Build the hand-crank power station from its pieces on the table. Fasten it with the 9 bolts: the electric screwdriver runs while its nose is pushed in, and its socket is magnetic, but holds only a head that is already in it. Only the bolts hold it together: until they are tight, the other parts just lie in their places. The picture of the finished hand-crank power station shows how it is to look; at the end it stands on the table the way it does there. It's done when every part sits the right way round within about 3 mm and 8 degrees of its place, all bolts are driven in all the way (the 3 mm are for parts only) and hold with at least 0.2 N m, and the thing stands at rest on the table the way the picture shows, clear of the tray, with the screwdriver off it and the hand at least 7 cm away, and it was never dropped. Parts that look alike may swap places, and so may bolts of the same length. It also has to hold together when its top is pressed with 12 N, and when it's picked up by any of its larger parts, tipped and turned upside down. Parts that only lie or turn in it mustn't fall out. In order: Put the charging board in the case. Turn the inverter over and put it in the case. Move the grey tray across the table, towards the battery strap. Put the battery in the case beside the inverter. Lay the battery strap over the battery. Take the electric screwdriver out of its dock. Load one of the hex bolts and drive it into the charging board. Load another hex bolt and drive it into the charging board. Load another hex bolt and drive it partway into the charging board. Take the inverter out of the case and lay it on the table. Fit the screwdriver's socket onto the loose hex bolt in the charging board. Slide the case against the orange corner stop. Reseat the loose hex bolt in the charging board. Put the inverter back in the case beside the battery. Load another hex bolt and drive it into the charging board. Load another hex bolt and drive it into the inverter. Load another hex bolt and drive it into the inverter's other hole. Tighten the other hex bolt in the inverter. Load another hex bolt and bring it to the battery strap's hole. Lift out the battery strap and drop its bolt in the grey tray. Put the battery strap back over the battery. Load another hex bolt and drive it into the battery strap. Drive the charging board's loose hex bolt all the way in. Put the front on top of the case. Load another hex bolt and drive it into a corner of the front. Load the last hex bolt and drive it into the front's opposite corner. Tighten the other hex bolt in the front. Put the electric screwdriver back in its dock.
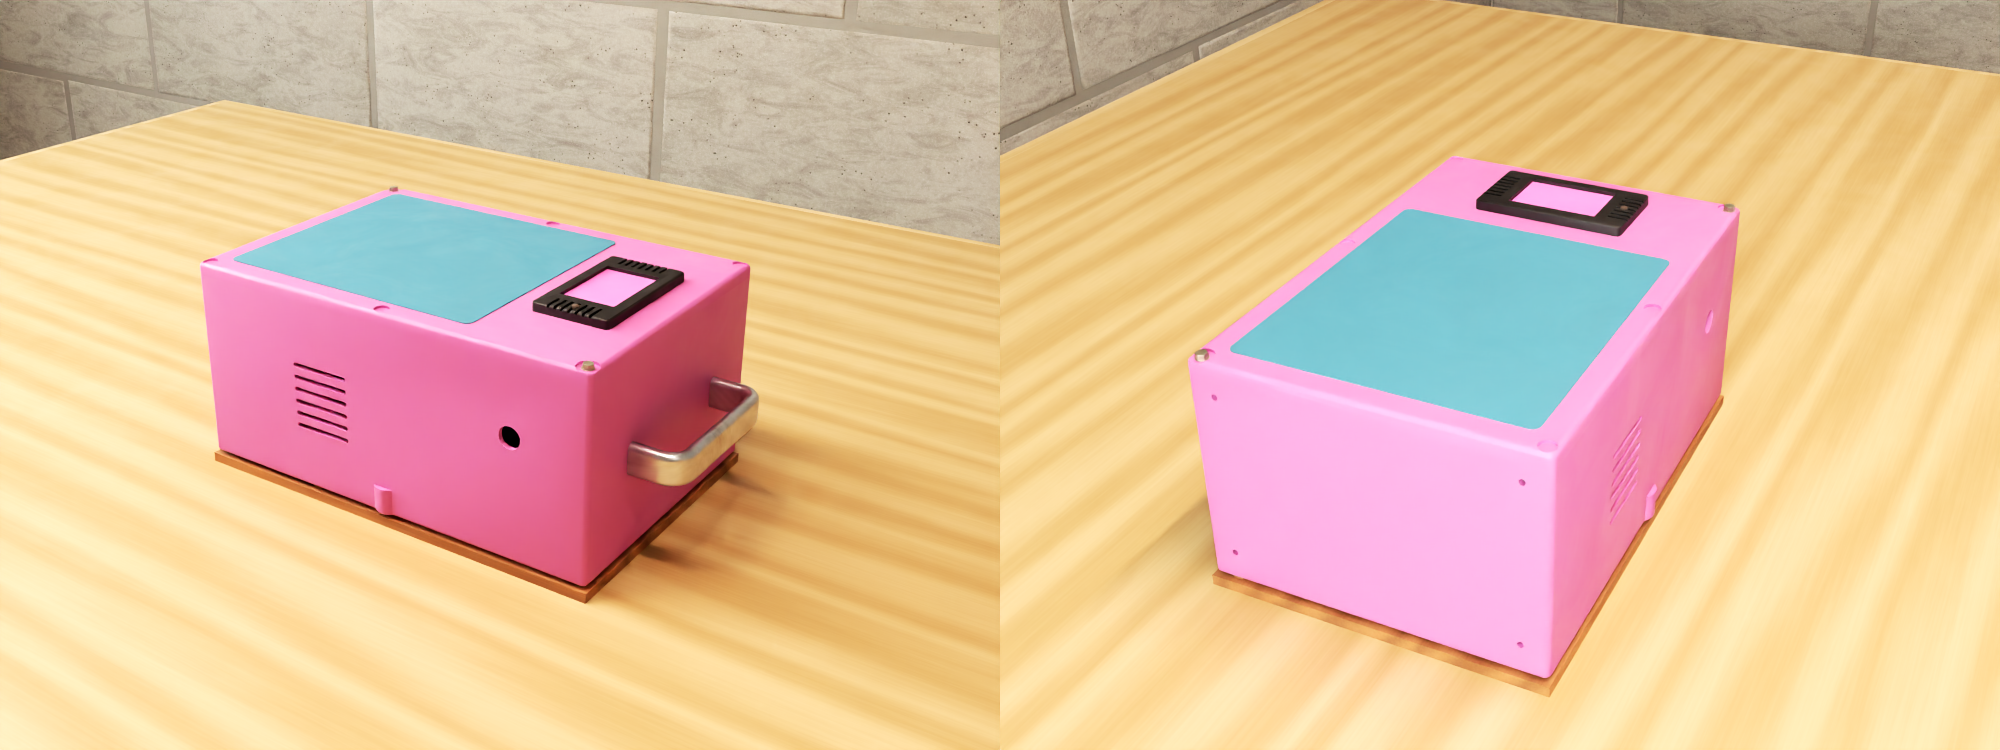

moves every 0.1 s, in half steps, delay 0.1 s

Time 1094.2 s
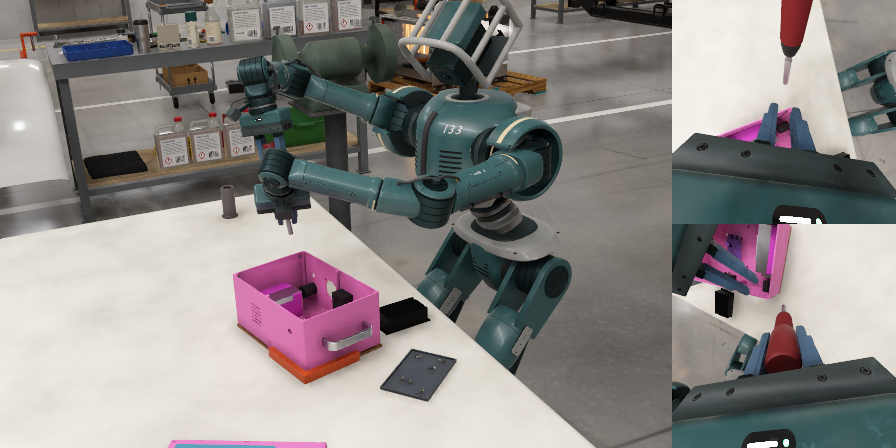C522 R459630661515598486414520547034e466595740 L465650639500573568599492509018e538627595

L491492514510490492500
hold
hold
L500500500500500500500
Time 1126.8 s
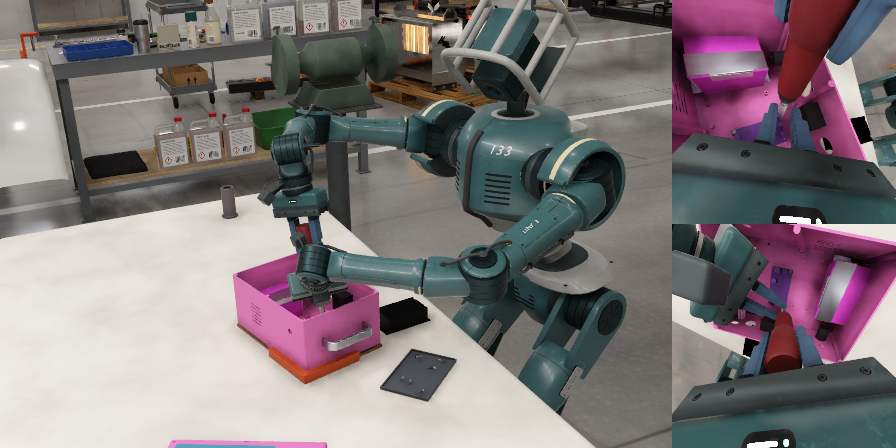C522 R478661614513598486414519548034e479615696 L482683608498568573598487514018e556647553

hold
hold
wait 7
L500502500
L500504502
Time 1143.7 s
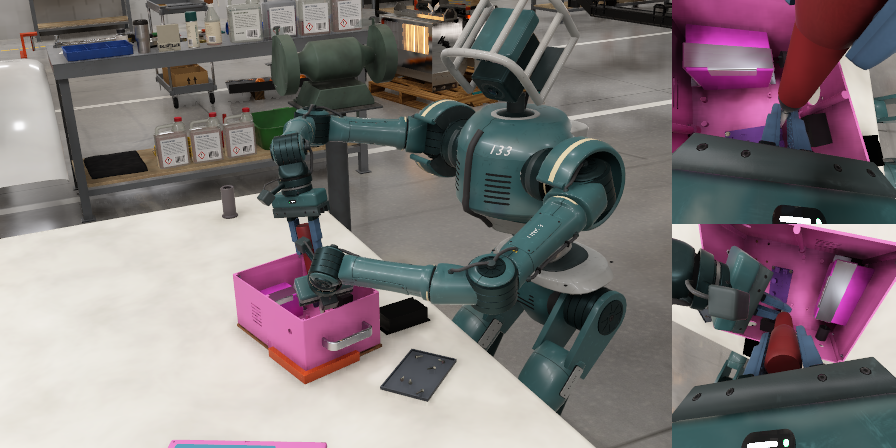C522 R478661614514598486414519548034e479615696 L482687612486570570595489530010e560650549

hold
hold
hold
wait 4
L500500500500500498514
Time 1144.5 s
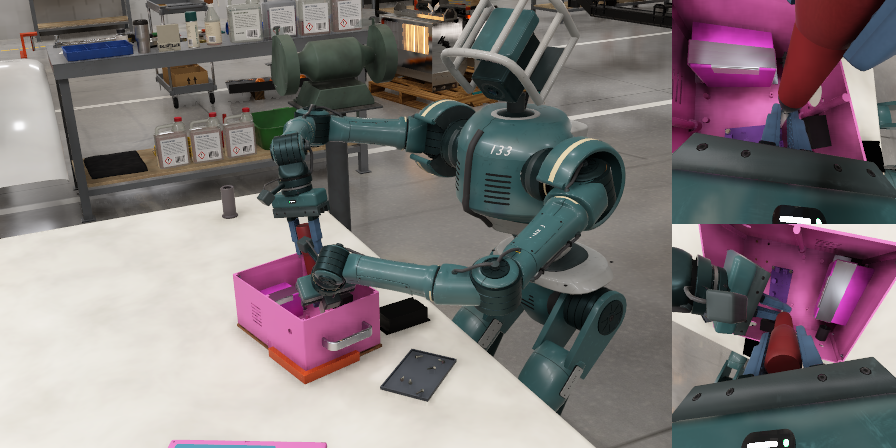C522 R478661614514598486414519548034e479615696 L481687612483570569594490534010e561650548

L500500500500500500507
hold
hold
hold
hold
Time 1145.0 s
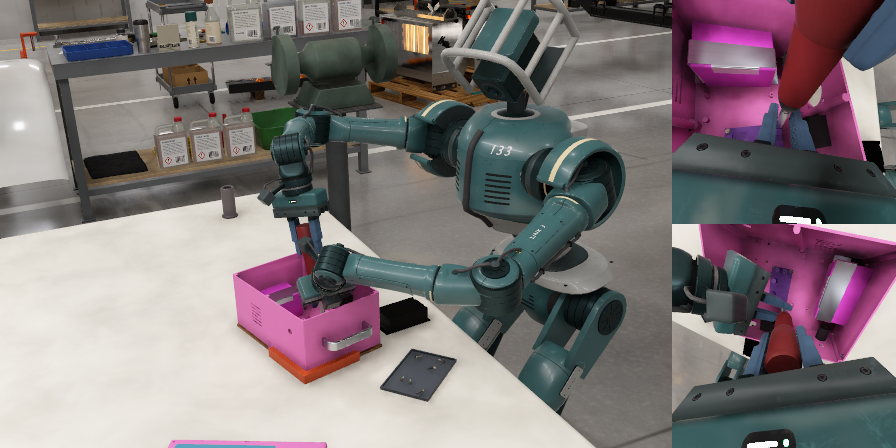C522 R478661614513598486414519548034e479615696 L482688612483570569594490534017e561650548

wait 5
L500500500500508500500
L500500500502520498500
L502500500504530496500
L502500500506532494500
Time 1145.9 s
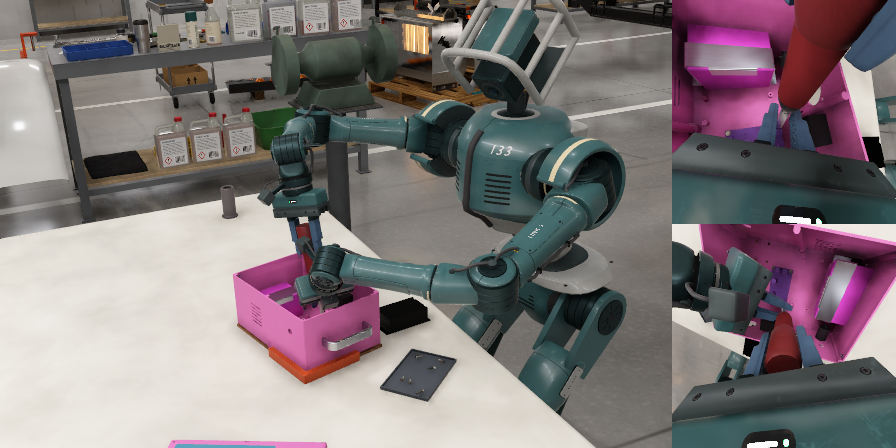C522 R478661614513598486414519548034e479615696 L481687612487570570596489528017e559650550

L502500500506532496500
L502500500504534496500
L502500500504530496500
L500500502504526496500
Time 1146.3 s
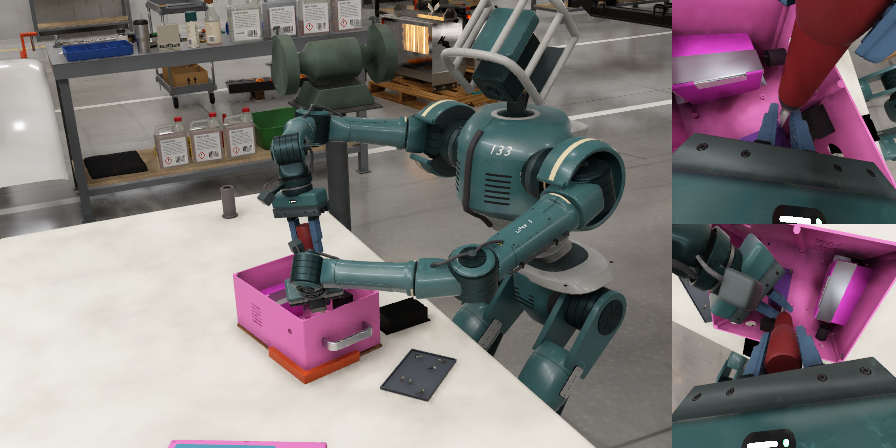C522 R478661614513598486414519548034e479615696 L482688612507567574599486503017e552648559

L500500500502518498500
hold
hold
hold
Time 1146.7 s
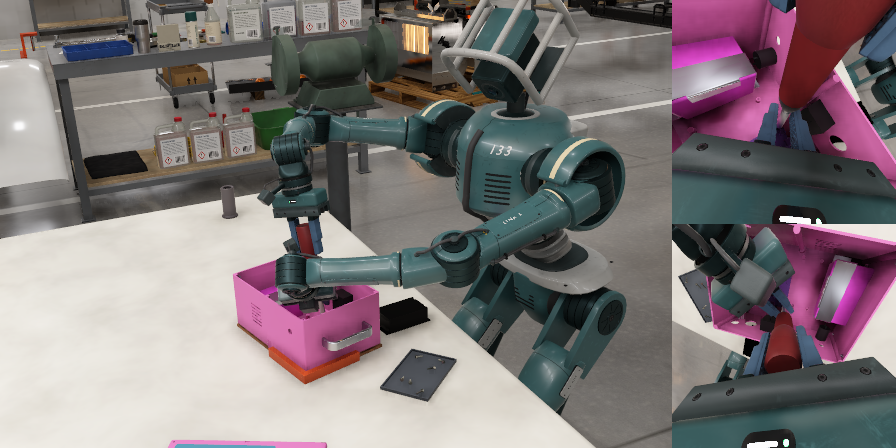C522 R478661614514598486414519548034e479615696 L482687612518565573598484490017e547645567

hold
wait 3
L500500500500500500483
hold
hold
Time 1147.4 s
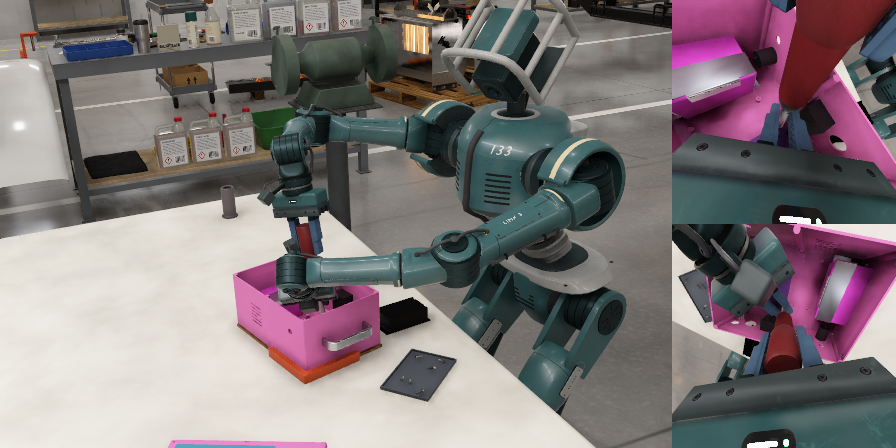C522 R478661614513598486414519548034e479615696 L482687612518566573598484490011e547645567

hold
hold
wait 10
L500500500500496500500
L500500500498488500500
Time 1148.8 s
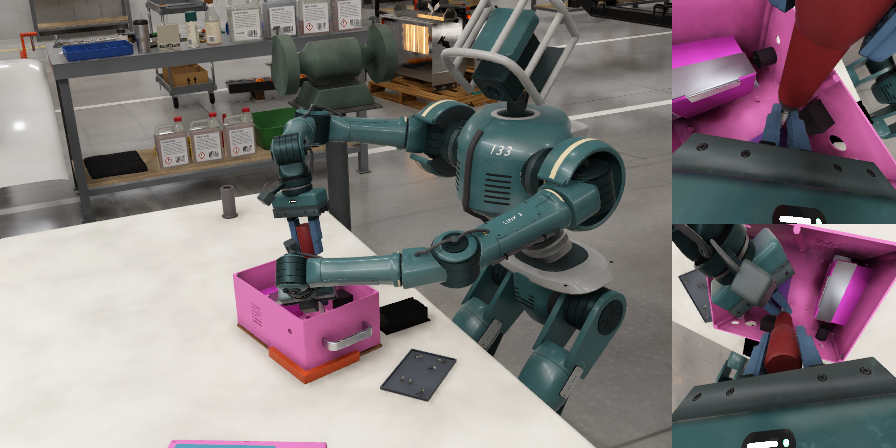C522 R478661614513598486414519548034e479615696 L482687612518566573598484490010e547645567

L500500500498484500500
L500500500498488500500
hold
hold
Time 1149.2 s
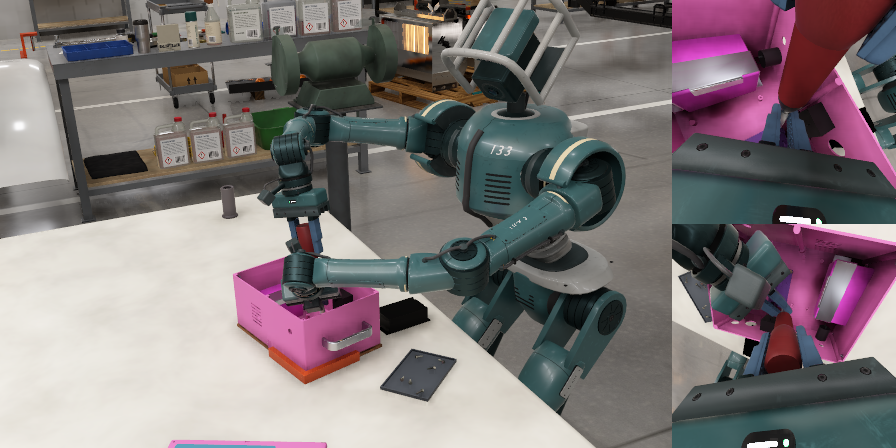C522 R478661614514598486414519548034e479615696 L482687612511567574599485499011e550647562

hold
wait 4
L500500500500492500500
L498500498498482502500
L498500498498482502500
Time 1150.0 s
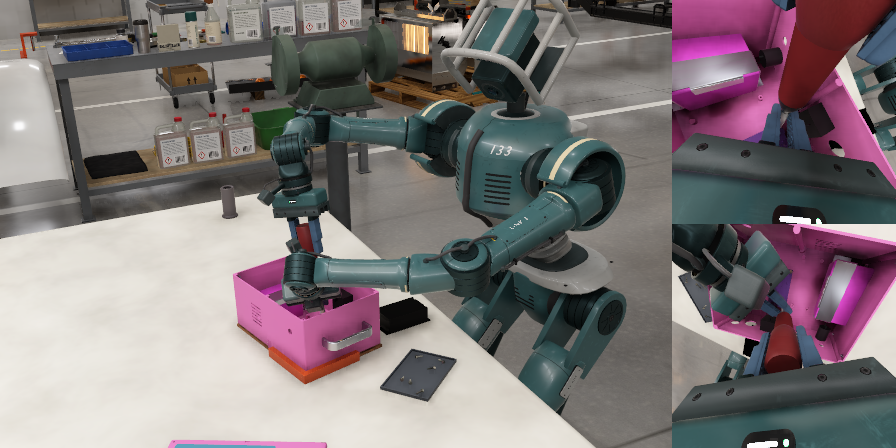C522 R478661614514598486414519548034e479615696 L482687612510567574599485501011e551647561

hold
hold
hold
hold
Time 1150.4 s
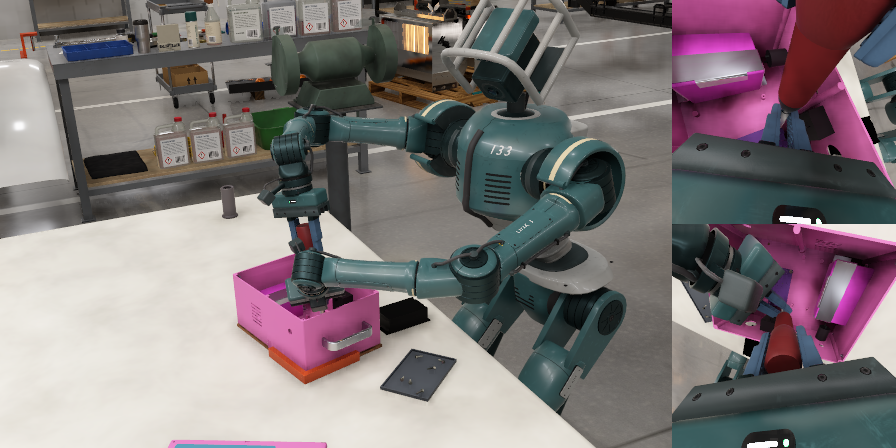C522 R478661614514598486414519548034e479615696 L482687612503568573599486509011e553648557

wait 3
L500500498500498500500
L500500498498488500500
L498500498496476502500
L500500498498480502500
L500500500
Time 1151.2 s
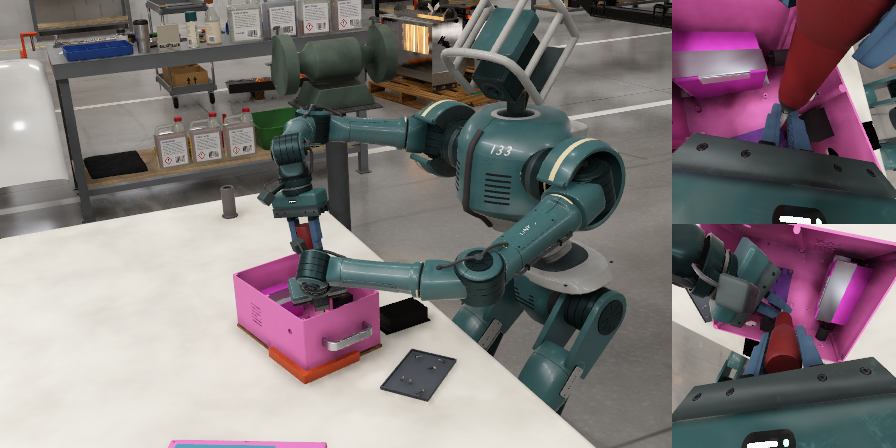C522 R478661614514598486414519548034e479615696 L482687612497569572598487517011e556649554

L500500500500498498500
hold
hold
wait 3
L500502500500496498500
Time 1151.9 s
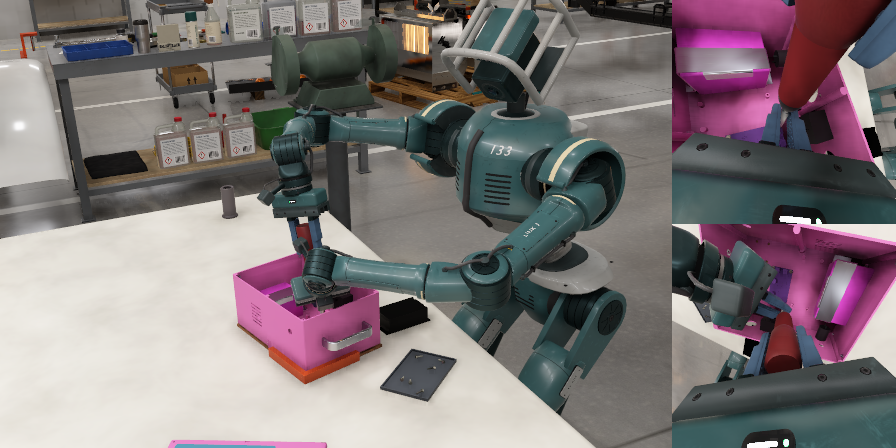C522 R478661614514598486414519548034e479615696 L482687612493569572597488521011e558649552

L498502500498482500500
L498502500496472502500
L500502500498480502500
hold
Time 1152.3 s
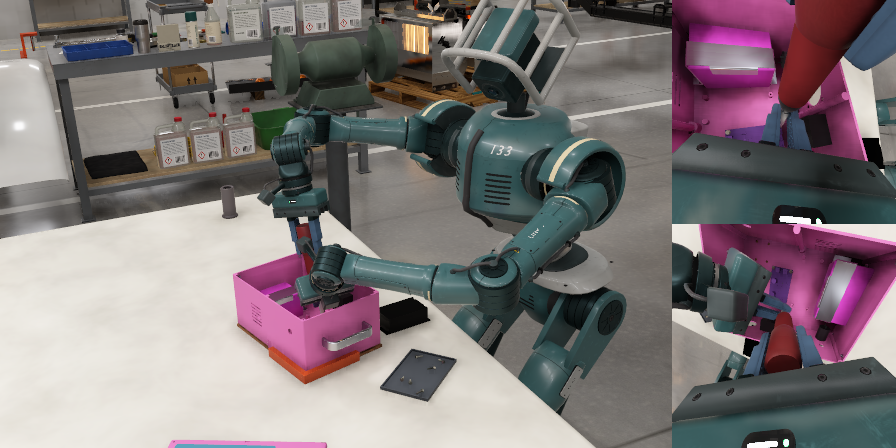C522 R478661614513598486414519548034e479615696 L482687612483570569594490533010e561650549

hold
hold
hold
L500500500500500498500
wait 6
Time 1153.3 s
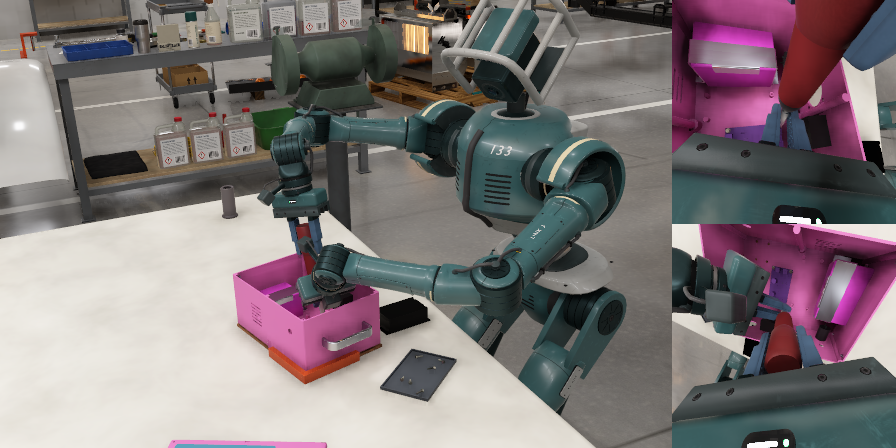C522 R478661614514598486414519548034e479615696 L481687612482571569593490534011e561650548

hold
hold
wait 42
L500500500502500498514
L500502500500500500507
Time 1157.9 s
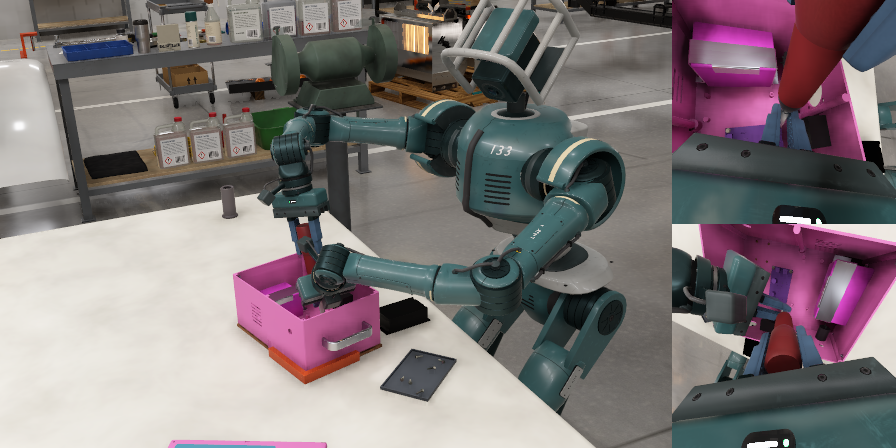C522 R478661614514598486414519548034e479615696 L481687612482571569593490534011e561650548

hold
hold
hold
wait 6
L500500498502506500500
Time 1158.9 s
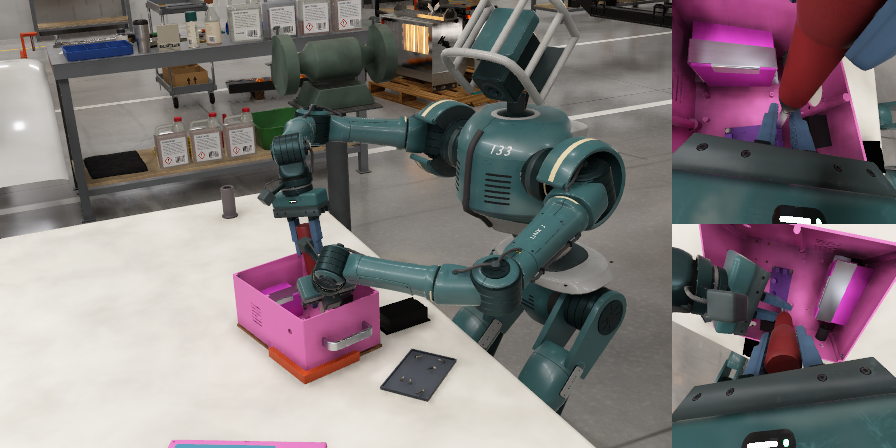C522 R478661614513598486414518548034e479615696 L482688612482571569593490534018e561650548

L502500498504518498500
L502500500504528496500
L502498500504534496500
L502498500504534496500
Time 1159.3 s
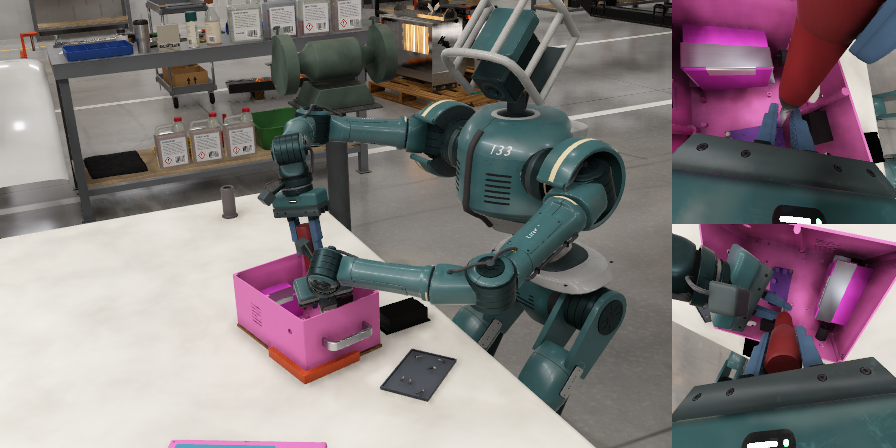C522 R478661614513598486414518548034e479615696 L482688612491569572597488523018e559650551

L502500500504532496500
L502500502504530496500
L502500502504528496500
L502500500502520496500
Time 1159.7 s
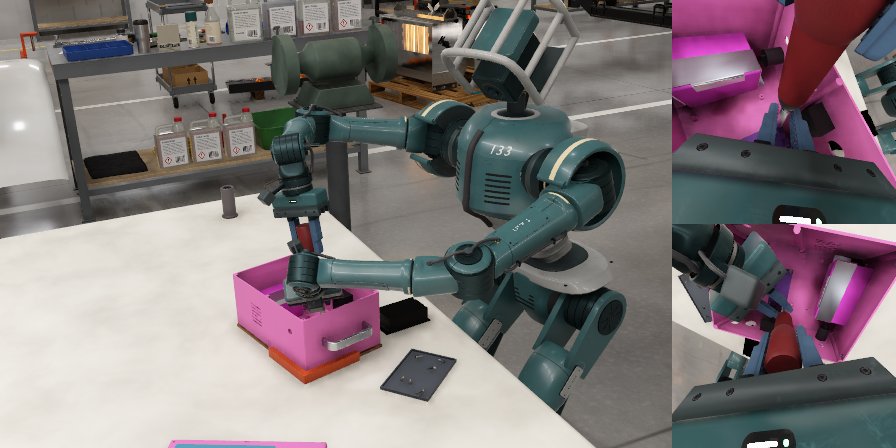C522 R478661614513598486414518548034e479615696 L482687612510567574599485499018e551647561

L500500500500510498500
hold
hold
hold
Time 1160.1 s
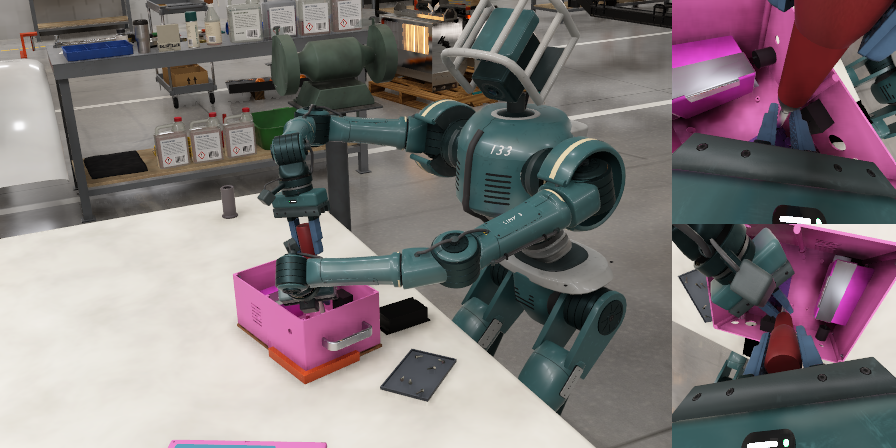C522 R478661614513598486414519548034e479615696 L482687612519565573598484490018e547645567

hold
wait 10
L500500500500500500482
L500500500500500502500
hold
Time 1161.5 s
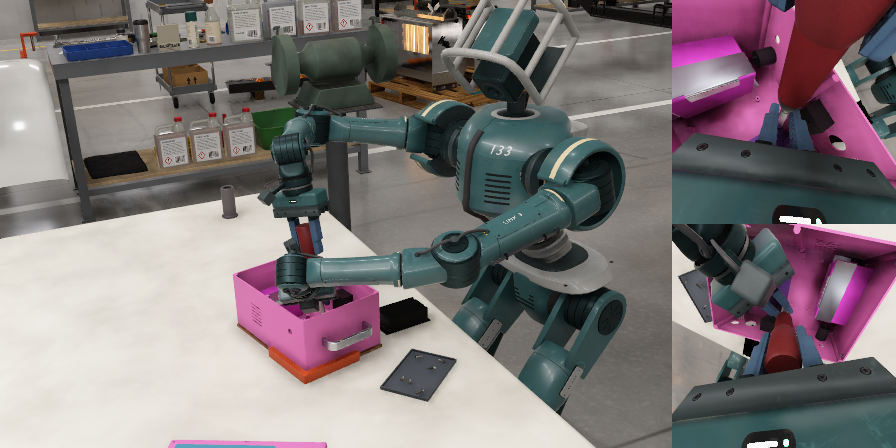C522 R478661614513598486414519548034e479615696 L482687612518566573598484490012e547645567

L502500498502500502500
hold
hold
hold
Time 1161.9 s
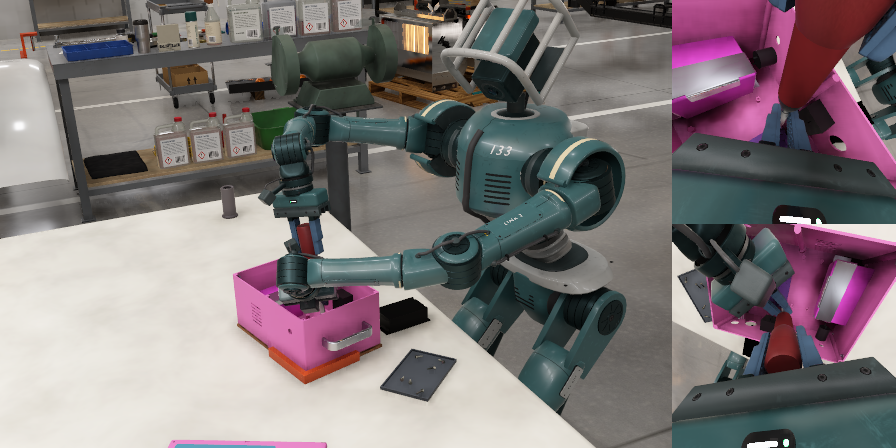C522 R478661614513598486414518548034e479615696 L482687612518565573598485490011e547646566

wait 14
L502500500500500502500
L502500500500496502500
L502500500498492504500
L502500500498492504500
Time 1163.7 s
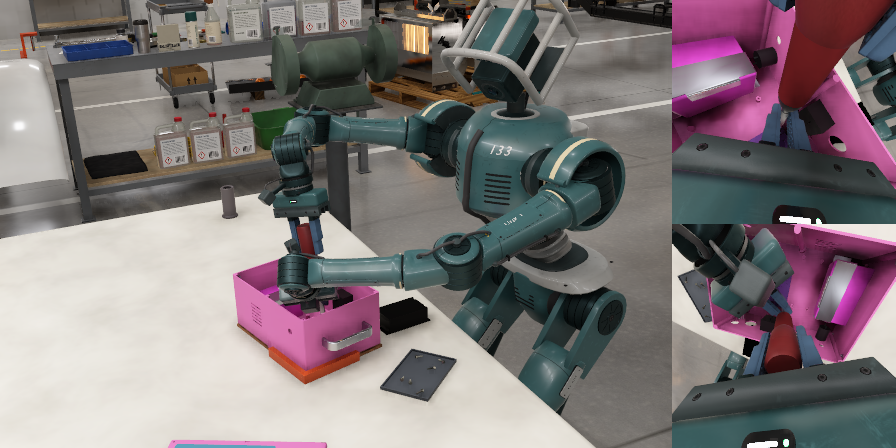C522 R478661614513598486414518547034e479615696 L482687612516566574598485492011e548646565

L502500500500492502500
L500500500500492502500
L500500500500492504500
L500500500500492502500
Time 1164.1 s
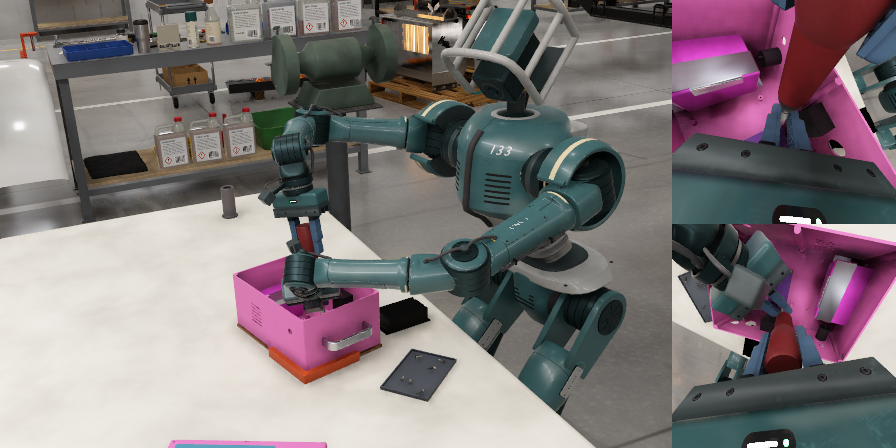C522 R478661614513598486414518548034e479615696 L482687612511567574599486499011e550647561

L500500500498492502500
L500500500498490502500
L500500500500490502500
L500500500500490502500
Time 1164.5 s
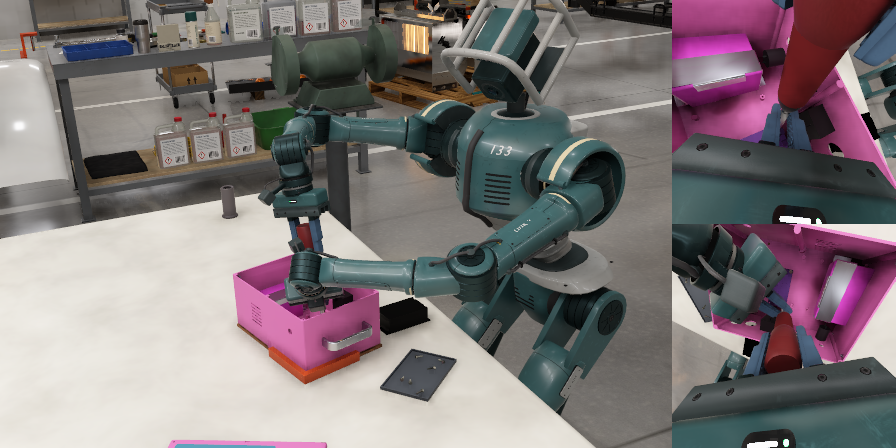C522 R478661614513598486414518548034e479615696 L482687612505568573599487506011e553648558

L500498500500492502500
L500498500498492502500
L500498500498490502500
L500500500500490502500
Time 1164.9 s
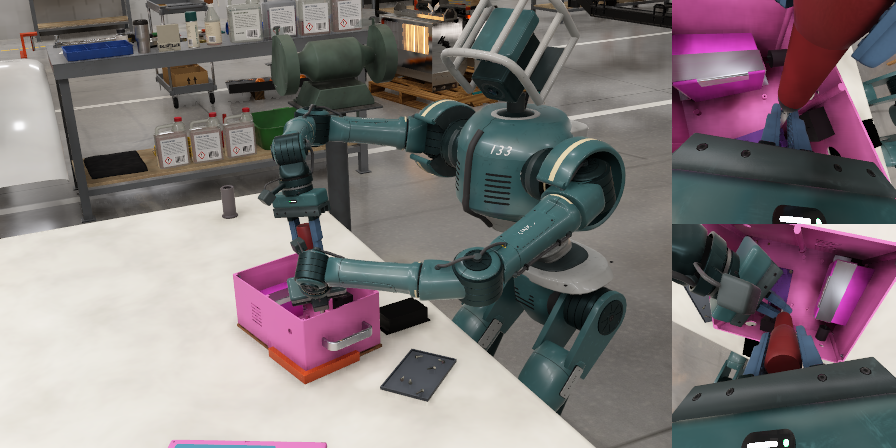C522 R478661614513598486414518548034e479615696 L482687612500568573598487512011e555649555

L500500498500492502500
L500500498500492502500
L500500498498492504500
L500500500498490504500
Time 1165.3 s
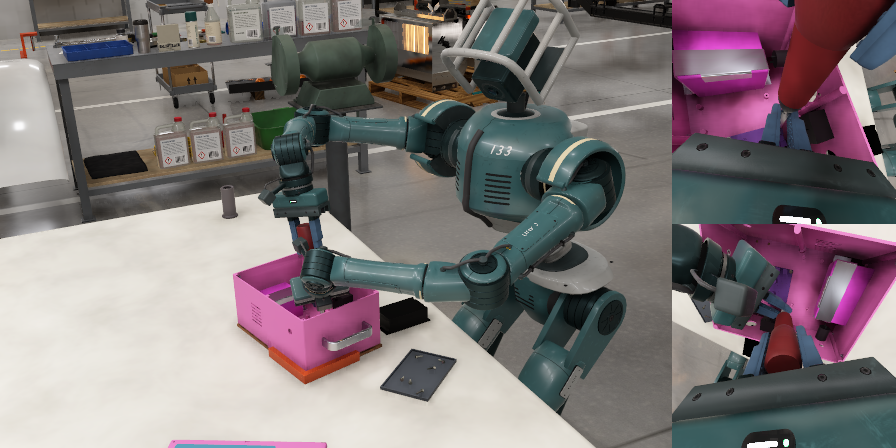C522 R478661614513598486414518548034e479615696 L482687612494569572597488519011e557649553

L500500500498490504500
L500500500498492504500
L500502498500492502500
L500502498500492504500
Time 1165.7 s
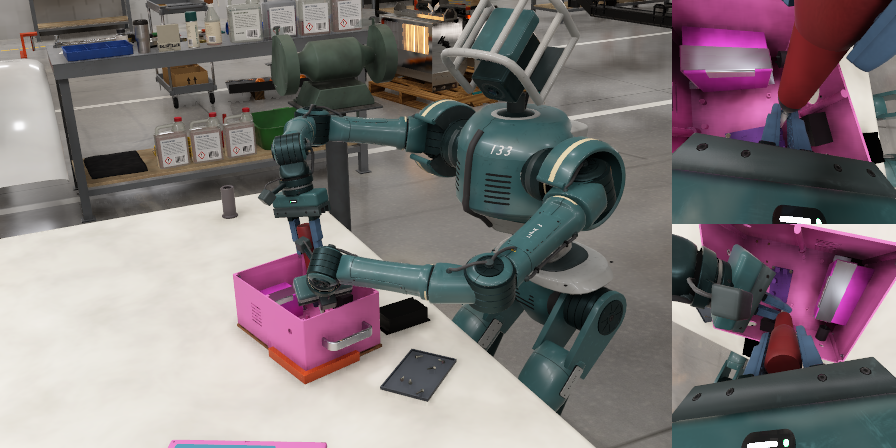C522 R479661614513598486414518548034e479615696 L482687612488570570596489526011e559650550

L500500498498492504500
L500500498498492502500
L500500498498494502500
hold
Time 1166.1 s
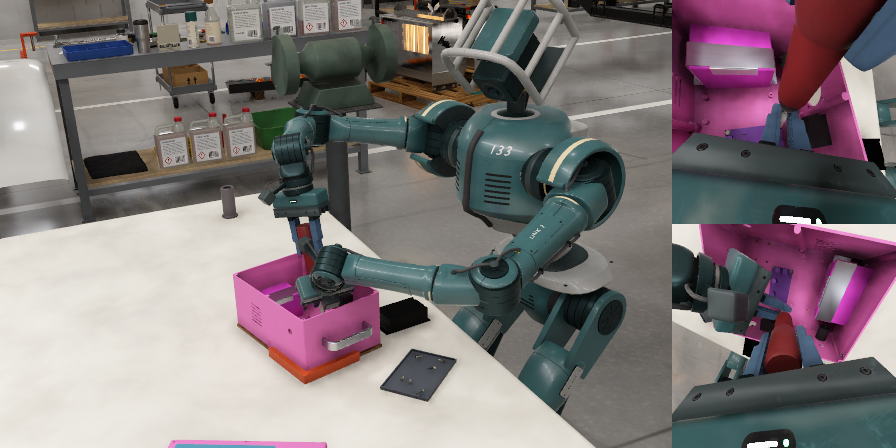C522 R478661614513598486414518548034e479615696 L482687612483570569594490533010e561650549

hold
hold
L500500500500500502500
hold
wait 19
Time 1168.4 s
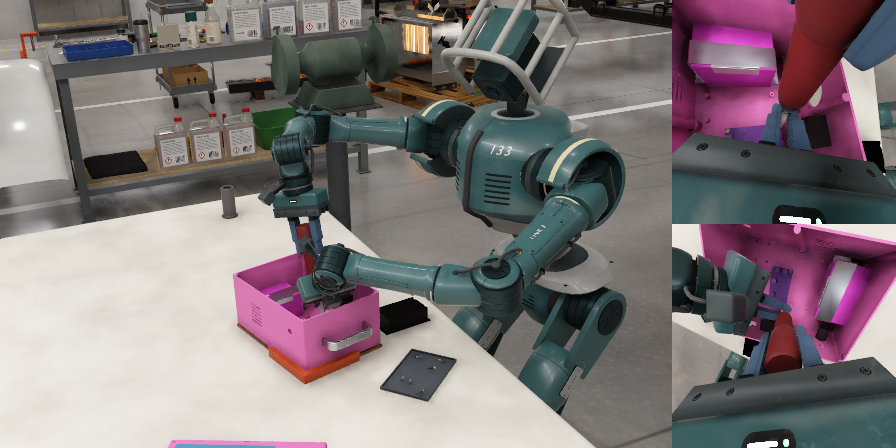C522 R478661614513598486414518548034e479615696 L482688612482570569594491534010e562650548

hold
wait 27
L502500500500500502515
L500500500500500500506
hold
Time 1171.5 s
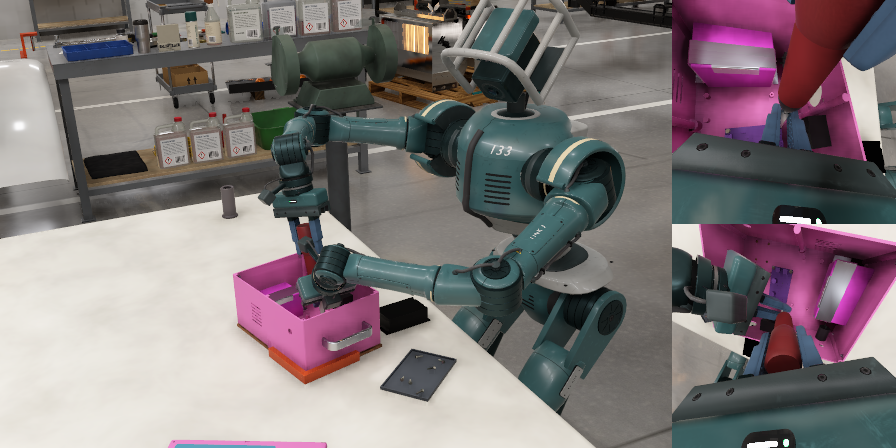C522 R478661614513598486414518548034e479615696 L482687612482570569593491534010e562650548

hold
L500500500500500500500
hold
hold
hold
hold
hold
hold
hold
R500500500
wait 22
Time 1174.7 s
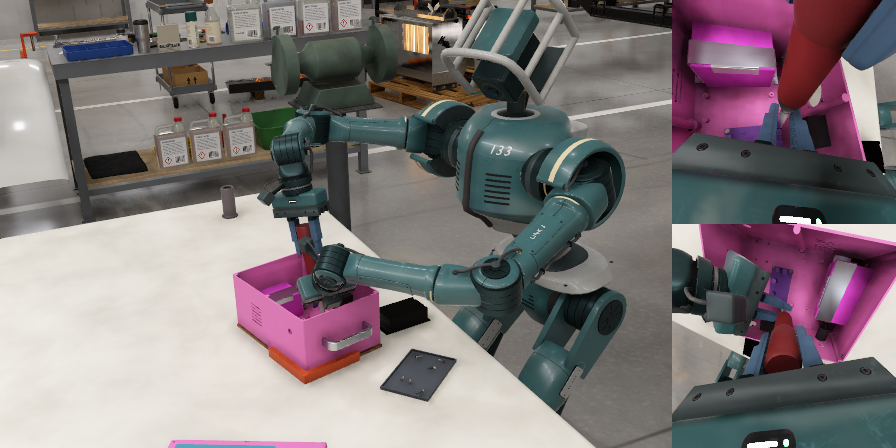C522 R478661614514598486414519548034e479615696 L482688612482570569593490534016e561650548

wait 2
L500500500500504500500
L500500500502514498500
L500498500504524496500
R500500502 L500500500504530496500
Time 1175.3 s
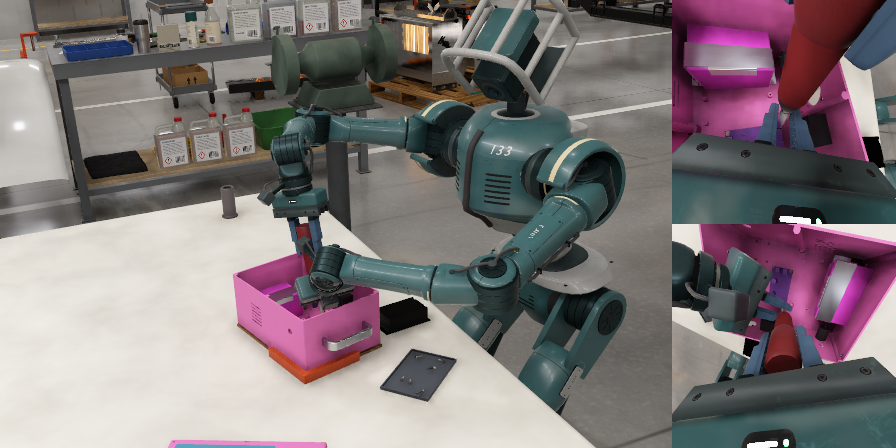C522 R478661614514598486414519548034e479615696 L482687612487570571595489528016e560650549

L502500502504534496500
L502500502504534496500
L502500500504534496500
L502500498504534496500
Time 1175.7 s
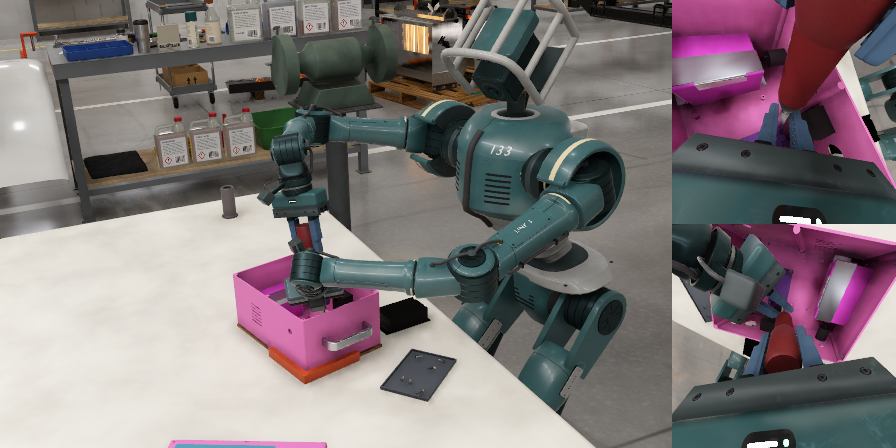C522 R478661614514598486414519548034e479615697 L482687612507567573599486503016e553648558

L502498500504528496500
L500498500502516496500
L500500500500506498500
hold
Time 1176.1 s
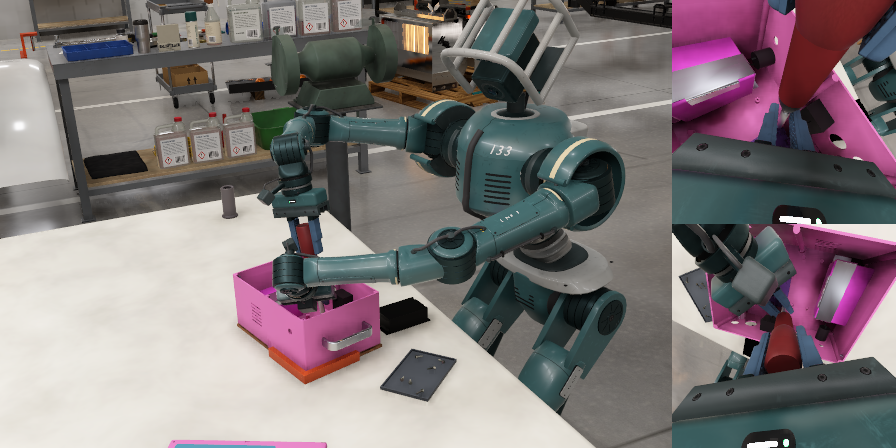C522 R478661614514598486414519548034e479615697 L482687612521565573598483487016e545645570

hold
L500500500500500500484
hold
hold
hold
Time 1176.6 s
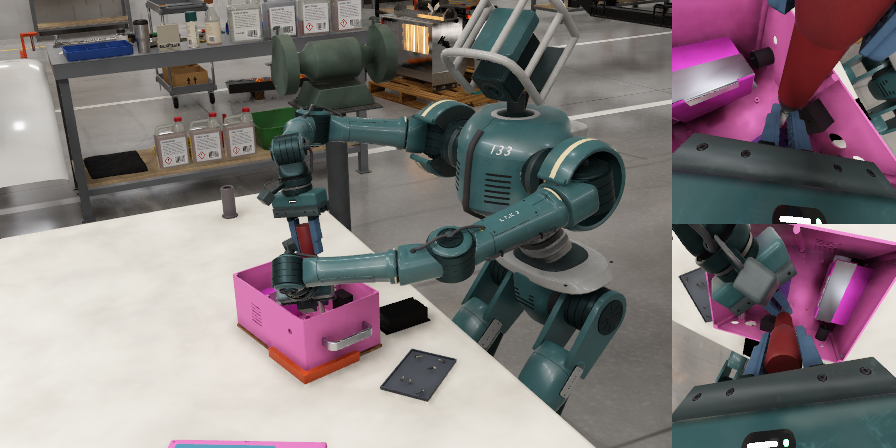C522 R478661614514598486414519548034e479615697 L482687612522565573598483486011e545644570

L498502500500494502500
L498502500498482502500
L498502500496472504500
L498502500494466504500
